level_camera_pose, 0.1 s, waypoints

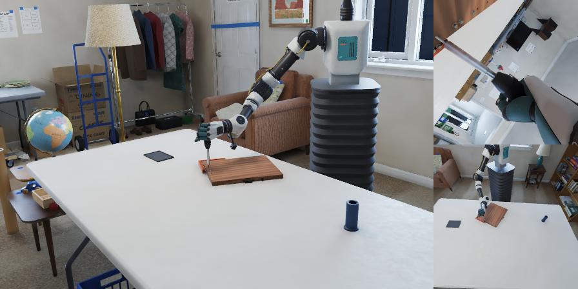R -127 519 1859, -99 5 14, -14 -1 -99, 0, tips 35 64 102, 20 38 68, 5 37 67, -10 34 62, -23 34 57. Base. Camera 692, -1 29 96, 100 4 0
R468630715401505514486499401000t500500500i500500500m500500500r500500500l500500500 B500500500

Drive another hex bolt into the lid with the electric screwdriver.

R468630715401504514486500401000t500501500i501509489m500508490r500509491l500508493
